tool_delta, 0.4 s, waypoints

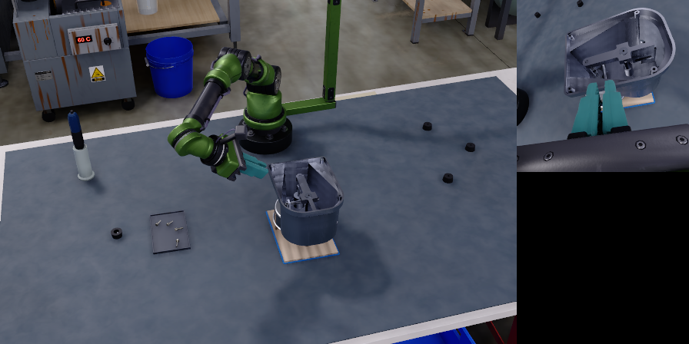R -12 961 1222, 74 62 28, 23 17 -96, 8. Camera 1209, -1 62 78, 100 2 0

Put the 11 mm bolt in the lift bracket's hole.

R559523569503529481492
